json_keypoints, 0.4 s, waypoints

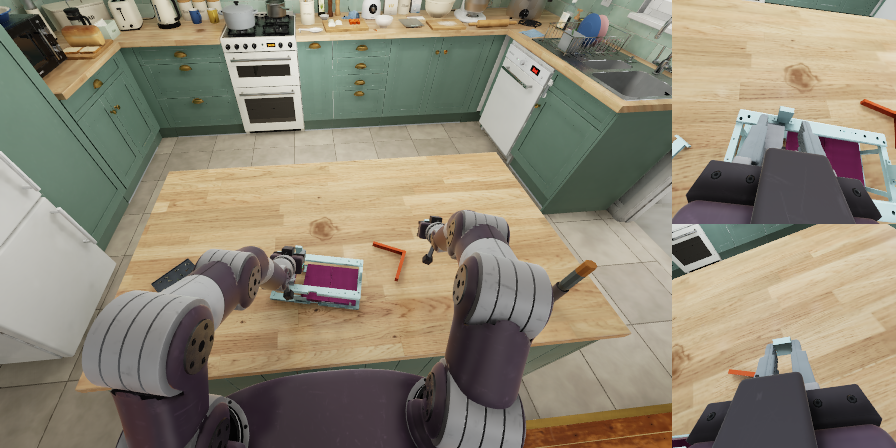R 631 -380 171, 75 -16 -64, -21 -98 -1, 22. L 567 79 153, 75 -16 -64, -21 -98 1, 44. Base. Camera 21 -8 941, 64 -6 -76, -9 -100 0
{"right": {"points": [541.7, -360.8, 248.4, 635.9, -359.3, 171.1, 626.9, -400.7, 170.9]}, "left": {"points": [477.0, 98.6, 229.8, 560.4, 47.7, 153.1, 573.7, 110.7, 152.7]}, "base": [0.0, 0.0, 0.000]}

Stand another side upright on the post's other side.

{"right": {"points": [541.5, -360.8, 248.4, 635.6, -360.7, 171.3, 627.1, -399.6, 171.1]}, "left": {"points": [471.0, 122.9, 258.0, 561.5, 92.2, 178.7, 546.0, 152.8, 163.5]}, "base": [0.0, 0.2, 0.000]}
